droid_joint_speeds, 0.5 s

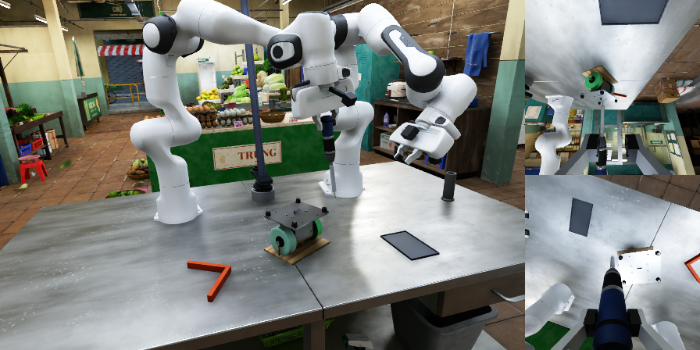R joints 23 2 24 110 4 62 27, 456 79 385, 2 14 -99, 30 -94 -13, 31. L joints -19 -10 10 143 51 66 51, 489 311 268, 0 -69 -72, 100 0 1, 27. Camera 1300 -319 541, -92 23 -31, 25 97 -5

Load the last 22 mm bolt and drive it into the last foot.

[0.05, 0.09, 0.03, -0.04, -0.21, 0.12, 0.15, 1.00, 0.00, 0.00, 0.00, 0.00, 0.00, 0.00, 0.00, 0.67]
